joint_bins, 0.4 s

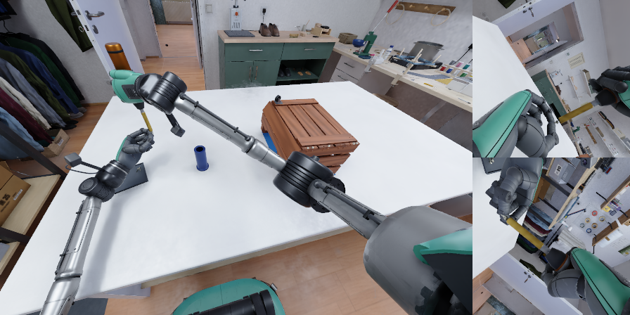R joints 67 3 -52 84 15 -42 -63, 683 136 1036, 99 0 -12, -2 99 -15, 0, tips 34 64 102, 20 39 66, 5 38 66, -9 34 62, -22 32 59. L joints 21 13 -3 87 111 -35 7, 623 133 898, 27 -94 23, -96 -26 4, 0, tips 18 -39 106, 20 -51 108, 7 -45 63, -10 -43 57, -22 -41 51. Torso joints 198. Base. Head -14 37. Camera 163 -20 1243, 65 -19 -74, -23 -97 4

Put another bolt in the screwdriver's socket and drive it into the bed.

128 128 128 128 128 128 128 0 128 128 128 128 128 128 128 128 128 128 128 128 128 128 128 128 127 129 128 130 127 127 0 128 128 128 128 128 128 128 128 128 128 128 128 128 128 128 128 128 128 128 128 128
